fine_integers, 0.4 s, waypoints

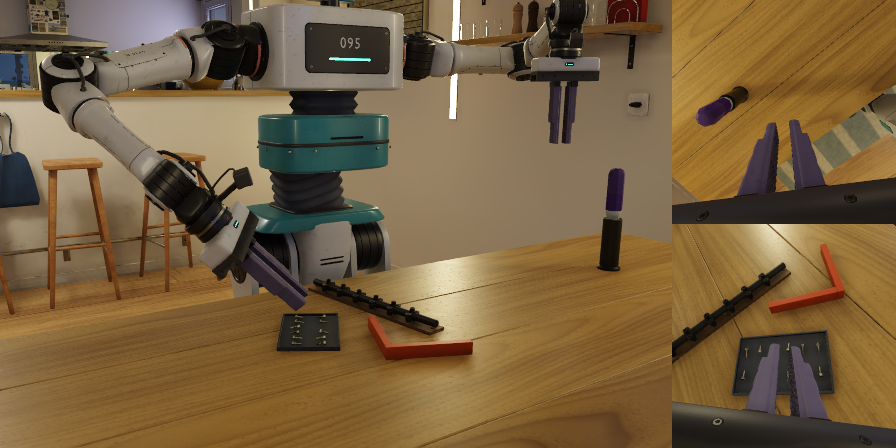R 428 -275 68, 21 67 -71, 77 -56 -30, 12. L 359 399 286, 0 0 -100, -50 -87 0, 15. Base. Camera 1261 -707 379, -84 51 -20, 52 86 0
42772,-27509,6754,-22589,-9949,-6753,1221,35876,39945,28649,-30326,8119,-44,1504,0,0,0

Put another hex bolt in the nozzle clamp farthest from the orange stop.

43905,-28781,4845,-21582,-12882,-8920,1221,35875,39925,28618,-30325,8116,-44,1504,-2,-3,-1
